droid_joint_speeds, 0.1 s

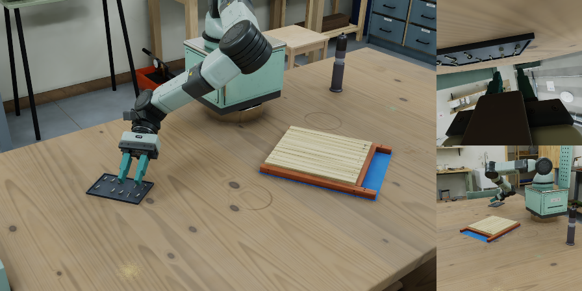R joints 26 90 -49 119 -9 -84 -126, 241 -510 52, 59 -65 -48, 74 67 1, 32. Camera 1258 -960 778, -71 50 -50, 58 82 0

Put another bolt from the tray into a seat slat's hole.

[0.03, 0.04, 0.01, -0.05, 0.02, 0.00, -0.01, 0.66]
